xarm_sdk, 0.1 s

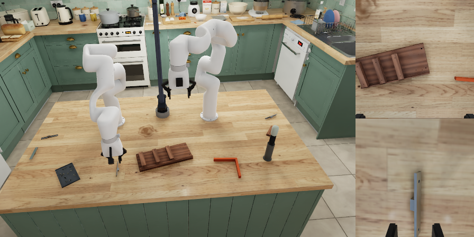R 500 -259 81, -3 0 -100, 7 -100 0, 35. L 378 103 381, 0 0 -100, 0 100 0, 89. Camera 1444 44 1028, -80 4 -60, 7 100 -3
right.set_servo_cartesian([500.4, -259.1, 80.5, -179.9, 1.6, 3.9])
right.set_gripper_position(336)
left.set_servo_cartesian([378.0, 103.0, 381.2, -180.0, 0.2, -180.0])
left.set_gripper_position(850)

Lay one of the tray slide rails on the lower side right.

right.set_servo_cartesian([519.8, -259.9, 79.4, -180.3, 7.6, 3.9])
right.set_gripper_position(194)
left.set_servo_cartesian([378.0, 102.8, 381.3, -179.9, 0.2, -180.0])
